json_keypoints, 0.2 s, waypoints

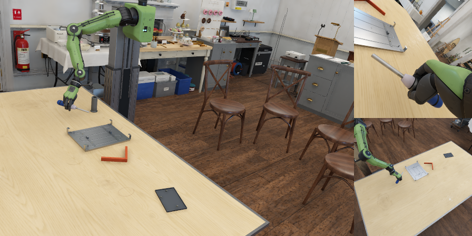R 195 -618 828, -10 -12 -99, 59 -80 4, 6, tips 15 37 123, 23 59 124, 6 56 122, -10 43 56. Base. Camera 1862 -1502 1657, -60 69 -40, 70 70 15
{"arm": {"points": [206.8, -603.6, 946.7, 187.1, -607.8, 827.7, 202.3, -628.4, 828.7], "thumb": [15.1, 36.8, 122.6], "index": [23.2, 58.6, 124.2], "middle": [6.1, 56.1, 121.8], "ring": [-9.8, 43.1, 55.6]}, "base": [0.0, 0.0, 0.000]}

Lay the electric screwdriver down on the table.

{"arm": {"points": [194.6, -604.5, 943.9, 178.3, -608.4, 824.6, 188.8, -625.4, 825.4], "thumb": [15.9, 55.8, 114.9], "index": [22.0, 50.9, 121.7], "middle": [5.4, 44.0, 114.7], "ring": [-9.9, 42.9, 55.7]}, "base": [-0.1, 0.0, 0.000]}
